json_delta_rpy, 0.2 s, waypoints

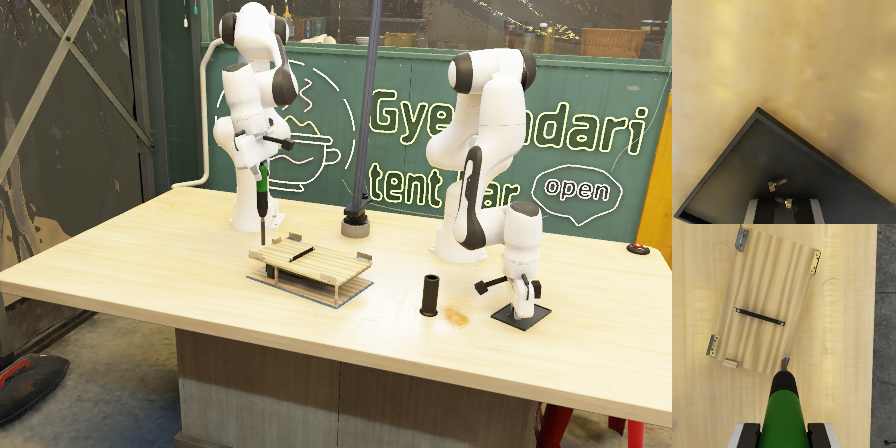R 455 -147 312, 0 25 -97, 100 0 0, 30. L 423 545 17, -2 7 -100, -98 -19 0, 13. Camera 1814 463 717, -90 -27 -34, -29 96 3

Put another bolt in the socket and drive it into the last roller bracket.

{"right": {"position": {"x": 0.0, "y": -0.1, "z": 0.9}, "rotation": {"roll": 0.5, "pitch": 0.0, "yaw": 0.1}, "grip": 0.00}, "left": {"position": {"x": 0.3, "y": 0.5, "z": 0.7}, "rotation": {"roll": 0.0, "pitch": 0.0, "yaw": -0.1}, "grip": 0.12}}
